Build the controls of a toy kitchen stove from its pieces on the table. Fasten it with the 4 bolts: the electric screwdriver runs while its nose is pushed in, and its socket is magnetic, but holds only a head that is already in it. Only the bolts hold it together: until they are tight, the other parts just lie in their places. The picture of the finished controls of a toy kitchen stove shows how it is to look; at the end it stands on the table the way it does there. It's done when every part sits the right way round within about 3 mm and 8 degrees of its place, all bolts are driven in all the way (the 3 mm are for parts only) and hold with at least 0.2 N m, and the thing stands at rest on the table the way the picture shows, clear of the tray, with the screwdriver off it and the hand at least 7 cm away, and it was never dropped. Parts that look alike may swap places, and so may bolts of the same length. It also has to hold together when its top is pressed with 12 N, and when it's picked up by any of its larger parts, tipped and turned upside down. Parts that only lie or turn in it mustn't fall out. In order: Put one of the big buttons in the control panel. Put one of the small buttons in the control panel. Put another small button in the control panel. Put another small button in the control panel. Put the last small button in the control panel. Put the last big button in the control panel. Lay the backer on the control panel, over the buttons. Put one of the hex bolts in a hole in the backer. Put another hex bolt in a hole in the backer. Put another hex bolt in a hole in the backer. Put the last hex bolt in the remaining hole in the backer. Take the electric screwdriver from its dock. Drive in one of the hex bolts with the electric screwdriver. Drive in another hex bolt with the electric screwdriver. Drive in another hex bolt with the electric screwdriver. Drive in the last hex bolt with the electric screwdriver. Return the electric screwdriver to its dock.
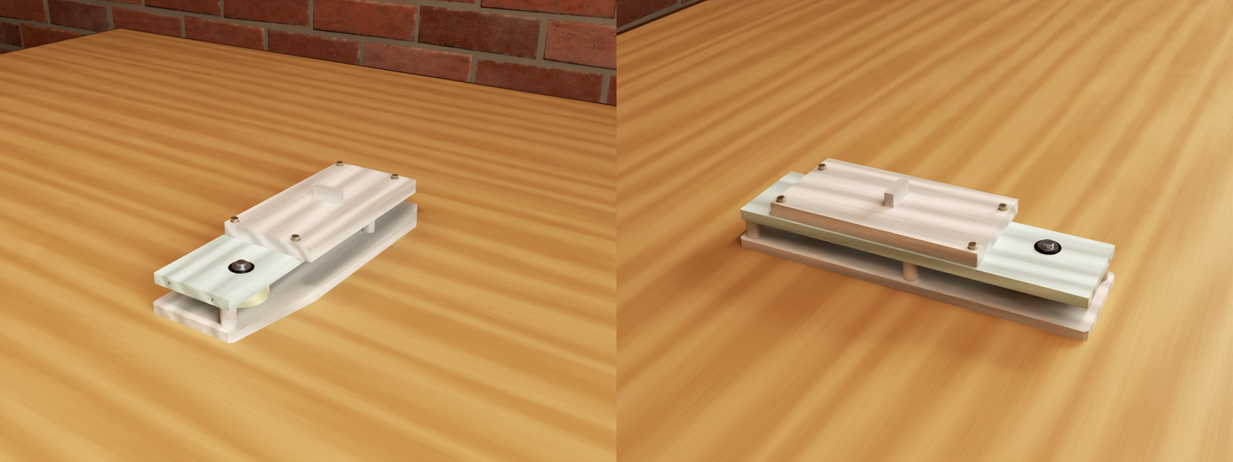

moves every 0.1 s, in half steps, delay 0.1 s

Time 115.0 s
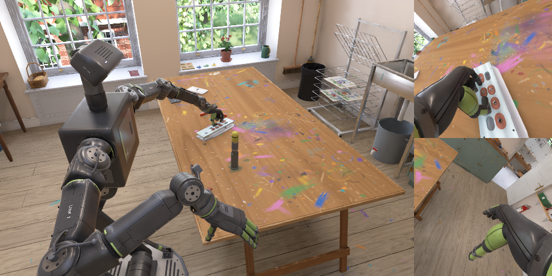C532 R512658384500600500600500501096t515488623i521606624m504606625r487607622l472604602e425630345 L512730657517598489434503425018t517476607i517430608m507457574r490460566l478461559e437644604

L498482500
L498478500
L497468494500502500500
L496460483500508500500
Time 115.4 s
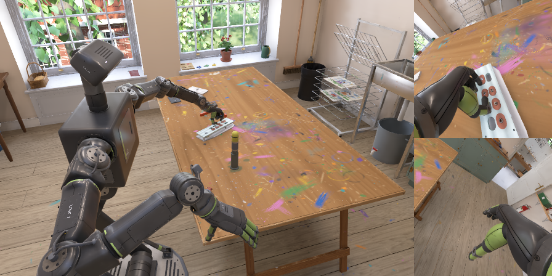C532 R512658384500600500600500501096t515488623i521606624m504606625r487607622l472604602e425630345 L513727657517598489434503425018t517476607i517430608m507457574r490460566l478461559e436641605

L495458461498516498500
L492462436498524498500t500502499i500498500
L489470416498528500500
L486478403496530499500t500502500
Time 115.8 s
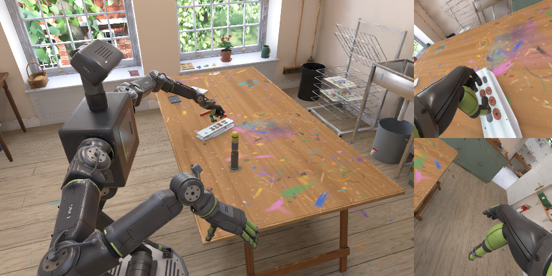C532 R512658384500600500600500501096t515488623i521606624m504606625r487607622l472604602e425630344 L512719649516598487427503432018t517476607i517430608m507457574r490460566l478461559e428634609

L487486395496530499500
L486490395496530497500
L486496393496528497500
L486500391496526499500
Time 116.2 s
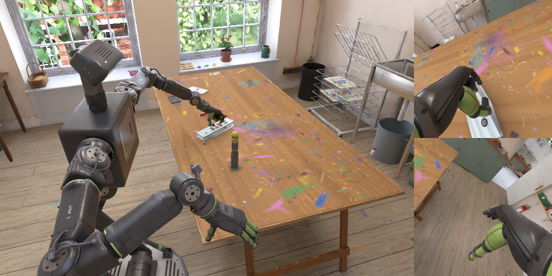C532 R512658384500600500600500501096t515488623i521606624m504606625r487607622l472604602e425630345 L509716628514597482414503450021t517478607i517428608m507457574r490460566l478461559e419629611

L488500392496526501500
L488500394496526499500
L488500394496524499500
L487500395498524500500
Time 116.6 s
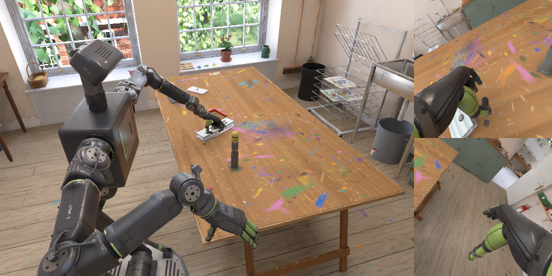C532 R512658384500600500600500501096t515488623i521606624m504606625r487607622l472604602e425630345 L507716605510597477406502467021t517478607i517428608m507457574r490460566l478461559e415628611

L487502395498524502500
L487504395496524499500
L487504395496524499500
L485506397498524502500e529506496
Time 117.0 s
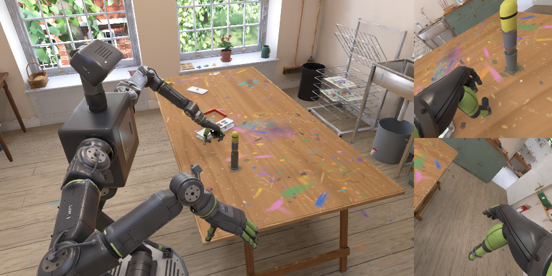C532 R512658384500600500600500501096t515488623i521606624m504606625r487607622l472604602e425630345 L504717582506596474401502484021t517478607i517428608m507457574r490460566l478461559e417629611

Re500498500 L487506397498524502500
L489506396496524499500e539514493
L487510395496524499500
L487506397498526500500
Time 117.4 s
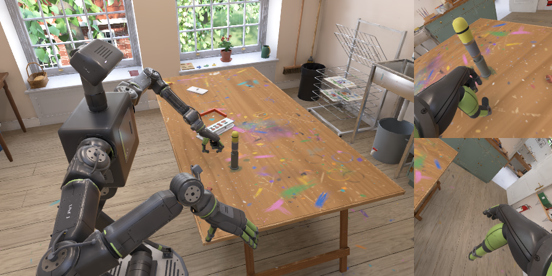C532 R512658384500600500600500501096t515488623i521606624m504606625r487607622l472604602e425629344 L501719560500596472400501502021t517478607i517428608m507457574r490460566l478461559e423632610

L485514399498526502500
L487514397498526502500
L489516400498526502500
L489518400498528500500e562528470
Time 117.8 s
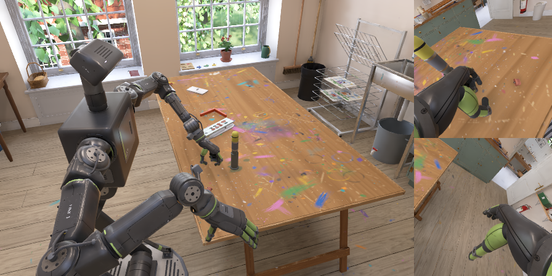C532 R512658384500600500600500501096t515488623i521606624m504606625r487607622l472604602e425629344 L499721538494596471402500521021t517478607i517428608m507457574r490460566l478461559e434637607

L489522412498526500500
L492526426498524502500
L493530447498518502500
L495530465498512500500
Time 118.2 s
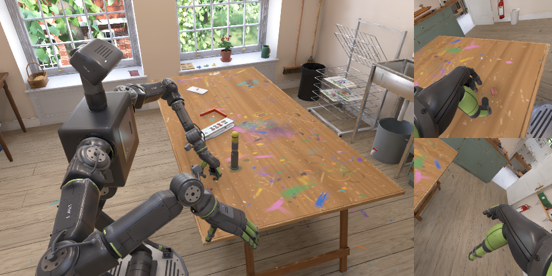C532 R512658384500600500600500501096t515488623i521606624m504606625r487607622l472604602e425629344 L497727519487595472408500540021t517478607i517428608m507457574r490460566l478461559e447643600

L494528481498506500500
L497522492
L498514498
hold
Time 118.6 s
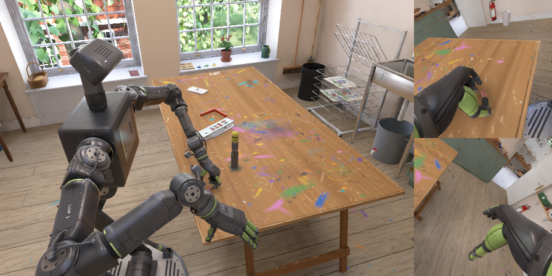C532 R512658384500600500600500501096t515488623i521606624m504606625r487607622l472604602e424629344 L496733513485595471411500545021t517478607i517428608m507457574r490460566l478461559e450648596

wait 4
L498498500
hold
hold
hold
L498502502
L500506502
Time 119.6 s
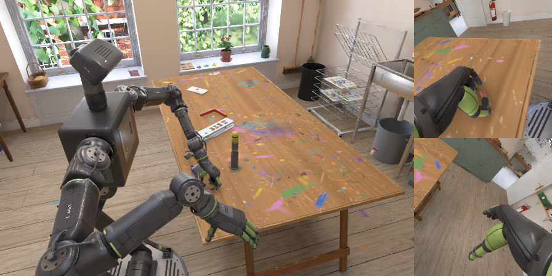C532 R512658384500600500600500501096t515488623i521606624m504606625r487607622l472604602e424629344 L496734513486595471411500545021t517478607i517428608m507457574r490460566l478461559e450649596

L499508504
L499508504
L500510502500498500500
L500510502
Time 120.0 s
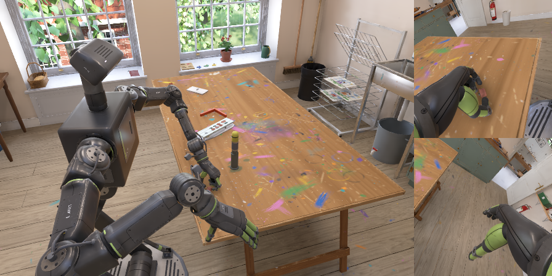C532 R512658384500600500600500501096t515488623i521606624m504606625r487607622l472604602e424629344 L496735513485595471411500545021t517478607i517428608m507457574r490460566l478461559e450650595

L498508502
L498506502
hold
hold
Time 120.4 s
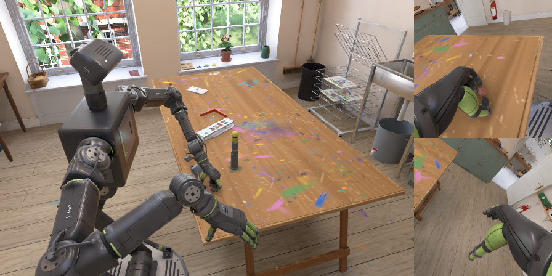C532 R512658384500600500600500501096t515488623i521606624m504606625r487607622l472604602e424629344 L496738513486595471410500544021t517478607i517428608m507457574r490460566l478461559e450651595

Lt500499500i500501500
Lt500495500i500505500
hold
Lt501496500i501505500
Li501505500
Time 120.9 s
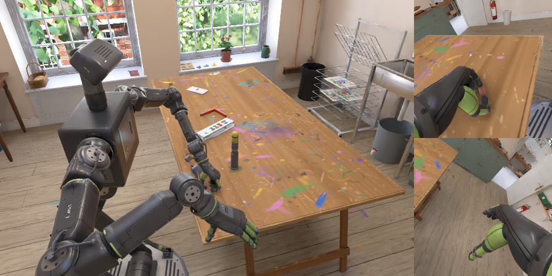C532 R512658384500600500600500501096t515488623i521606624m504606625r487607622l472604602e424629344 L496738513486595471410500544015t517474607i517433608m507457574r490460566l478461559e450652595

Lt501499500i501505500
Lt500498500i500505500
Lt500497500i500505500
Lt500500499i500501500
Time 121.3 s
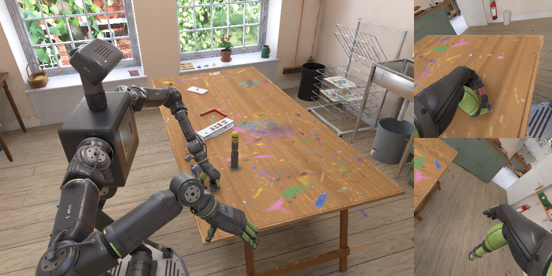C532 R512658384500600500600500501096t515488623i521606624m504606625r487607622l472604602e424629344 L496738513486595471410500544010t518472607i518438608m507457574r490460566l478461559e450652595

Lt500498498i501503498m500500499r500500499
Lt500494497i501505496m500500497r500500497l501499498
Lt500493497i501507496
Lm500500497r500500497l501499497
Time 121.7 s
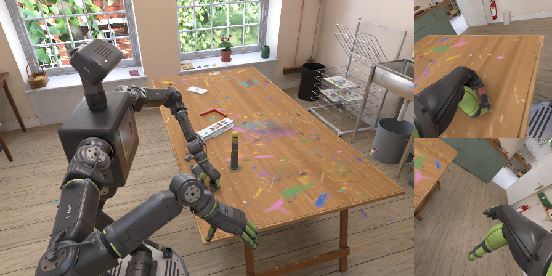C532 R512658384500600500600500501096t515488623i521606624m504606625r487607622l472604602e424629344 L496738513486595471410500544008t518471606i518438607m507456572r490459564l479461558e450652595

Lt501493498i502509497m500500497r500500497
Lm500500497l500500498
Lt500494497m500500497r500500497l500500498
L498500500m500500497l500500498
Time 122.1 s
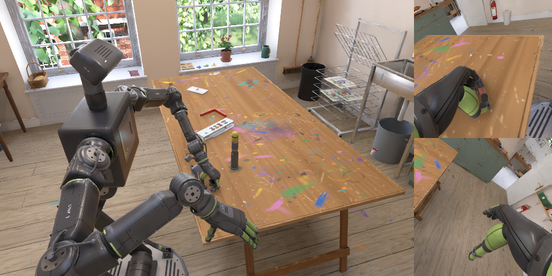C532 R512658384500600500600500501096t515488623i521606624m504606625r487607622l472604602e424629344 L496738513486595471410500544008t518470607i519438608m507456568r490459561l479460555e450652595

Li501509495m500500497r500499497l500499498
Lm500500497l500499498
L498500500506500497500r500499498l500499498
L498498500519500490500m500499498r500499498
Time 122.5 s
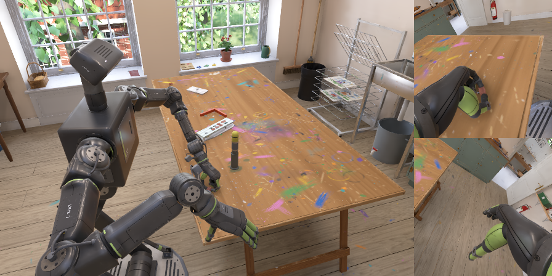C532 R512658384500600500600500501096t515488623i521606624m504606625r487607622l472604602e424629344 L496738513486595472410500544008t518470607i518438608m507456565r490459558l478459552e450652595

L496496499530500486500l500499499
L498494500539500481500m500499499r500499499e514516484
L498494498543500477500
L498496498548500476500
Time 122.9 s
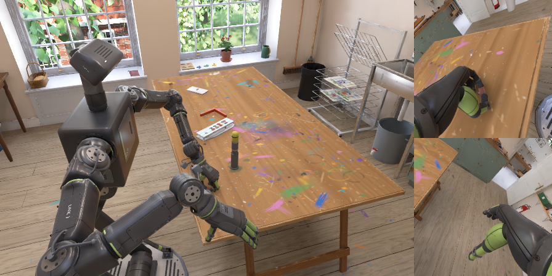C532 R512658384500600500600500501096t515488623i521606624m504606625r487607622l472604602e425629344 L496737514497600495410500544008t518470607i518438608m507455563r490458556l478458551e451655593

L496498497550500474500
L498498498552502475500e539536447
L496498497550500476500
L496500497548500476500
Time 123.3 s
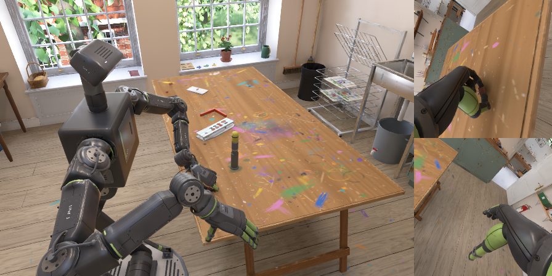C532 R512658384500600500600500501096t515488623i521606624m504606625r487607622l472604602e425629344 L497737515515594531410500545008t518470607i518438608m507455563r490458556l478458551e457661584

L496502499545500478500
L498504500541500481500e522528438
L498504500530500486500
L498502500517500492500
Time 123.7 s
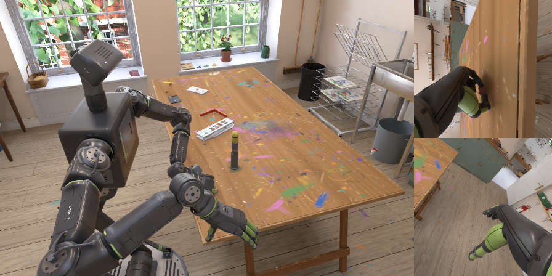C532 R512658384500600500600500501096t515488623i521606624m504606625r487607622l472604602e425629345 L497737515529577557410500544008t518470607i518438608m507455563r490458556l478458551e463669571

Lt500496498i501505497
Lt500499500i500501500
Lt500502500i500498500
Lt500505501i500496500
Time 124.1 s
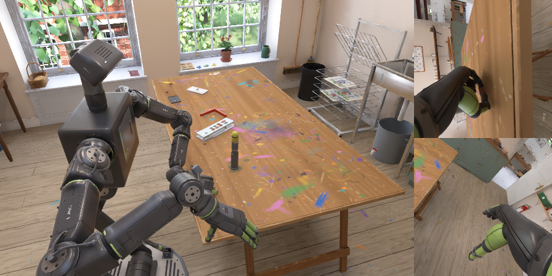C532 R512658384500600500600500501096t515488623i521606624m504606625r487607622l472604602e425629344 L497737515530573561410500544009t518470607i518438608m507455563r490458556l478458551e463670568

Lt499509500i499492500m500500502r500501501l500501501
Lt499509501i499491500m500501505r500503503l500500503
Lt499504499i499494499m500502507r500502506l500501504
Lm500501507l501503504
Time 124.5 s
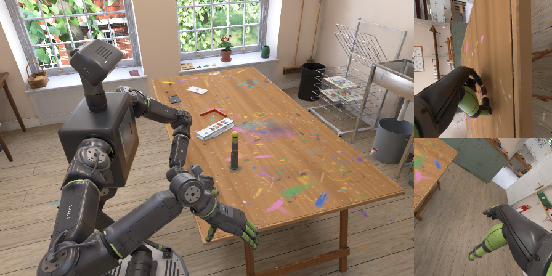C532 R512658384500600500600500501096t515488623i521606624m504606625r487607622l472604602e425629344 L497737515530573561410500544022t517479607i517429608m507456566r490460558l478458553e463670568

L498496502494500501500m500500506r500500503l501502504
L498494502481500508500r500500502
L499494504468500516500r500500502l500500502
L501492504459500521500r500500502l500500502
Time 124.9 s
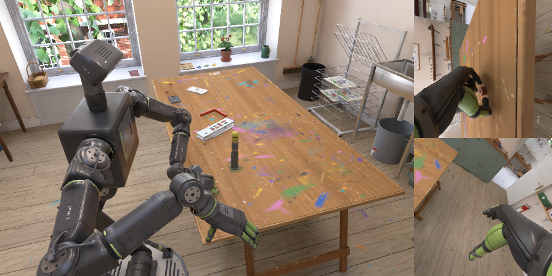C532 R512658384500600500600500501096t515488623i521606624m504606625r487607622l472604602e425629344 L497737515527580554410500544022t517479606i517428607m507456573r490460563l479461557e463669570

L499492504455500522500r500500502e480460560
L499492504453500522500m500500501r500500502
L500494502450500524500
L499496504452500524500
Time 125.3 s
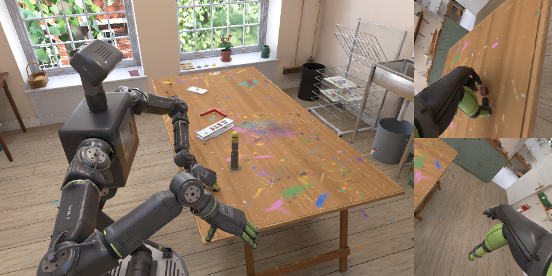C532 R512658384500600500600500501096t515488623i521606624m504606625r487607622l472604602e425629344 L497737514512596525410500544022t517479606i517428607m507456574r490460565l479461559e458662583

L501496506455500520500
L501498506459500519500
L499500504468500516500
hold
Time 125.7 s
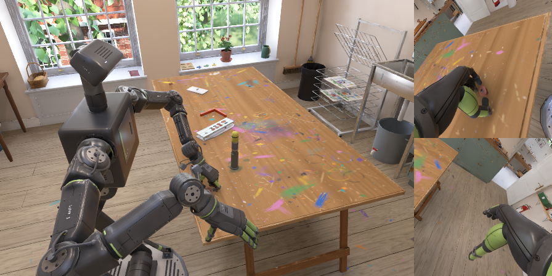C532 R512658384500600500600500501096t515488623i521606624m504606625r487607622l472604602e425629344 L496736514496600494410500545022t517479606i517428607m507456574r490460566l479461559e451655592

L498498502496500501500
hold
hold
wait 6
L500500500500504500500
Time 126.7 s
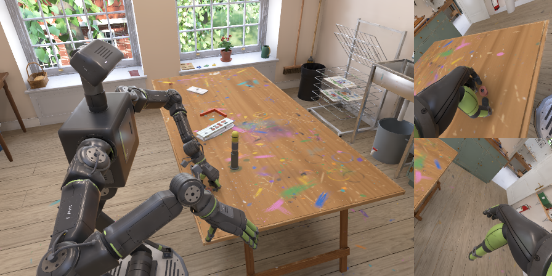C532 R512658384500600500600500501096t515488623i521606624m504606625r487607622l472604602e425629344 L496736514494599489410500545022t517479606i517428607m507456574r490460566l479461559e450654594

L500500498500506500500t500495500i500505500
hold
hold
Li500505500
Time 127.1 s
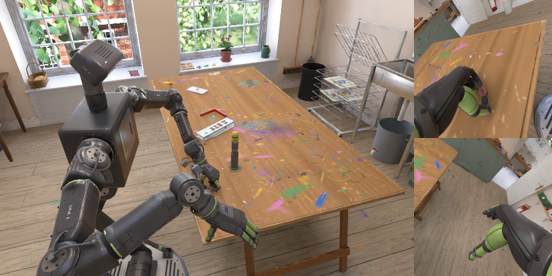C532 R512658384500600500600500501096t515488623i521606624m504606625r487607622l472604602e425629344 L496737513494599490412500547016t517475606i517432607m507456574r490460566l479461559e451654593

Lt500499500
L498498502t501498500i501505500
Lt500499500i500500501
L498498502t500498499i500503499m500500499
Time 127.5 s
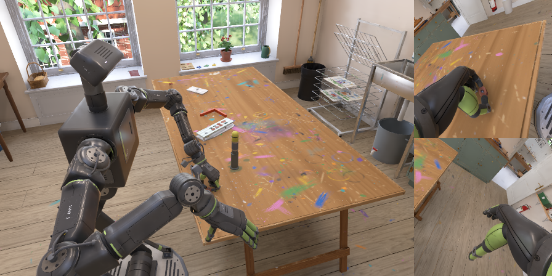C532 R512658384500600500600500501096t515488623i521606624m504606625r487607622l472604602e425629344 L496737513494599490412500547013t517473607i518436608m507456574r490460566l479461559e451654593

Lt500494497i501507496m500500497r500500497l500500497
Lt501490496i502510494l501500497
Lt501492497i502508496m500500497r500500497
Li501508498m500500497r500500497l501499498
Lt500497499i500505499m500500497l500500498
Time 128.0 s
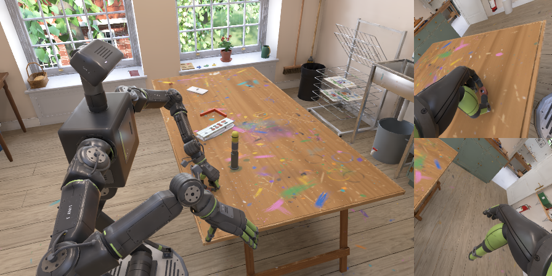C532 R512658384500600500600500501096t515488623i521606624m504606625r487607622l472604602e425629344 L496736514494599490412500547011t517472606i518436607m507456571r490460563l479461556e451654593

Li500504499m500500497r500499498l500499498
Lm500500499
Lr499499500l500500501
hold
Lm500500501
Lr500500501
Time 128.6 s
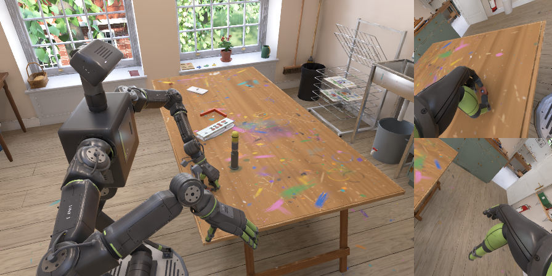C532 R512658384500600500600500501096t515488623i521606624m504606625r487607622l472604602e425629344 L496736514494599490412500547010t518471607i518436607m507456569r490459561l479460555e451654593

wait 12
L499494504
L499482506
L500466518500494498500t499498498e492476515
L499458540502484498500
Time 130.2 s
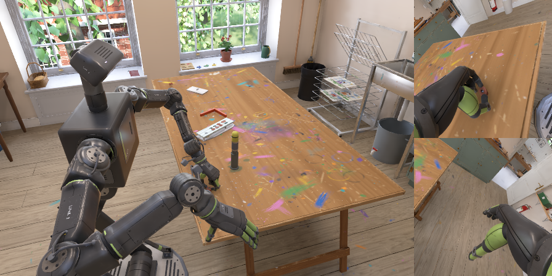C532 R512658384500600500600500501096t515488623i521606624m504606625r487607622l472604602e425629344 L496735514494599490412500547010t518471607i518436608m507456569r490459561l479460556e450653594

L500456564504476499500i501505498
L499462585504472499500
L501470597504470499500t500497499i501506498
L500476605504470499500t500496498m500500499r500499499l500500499
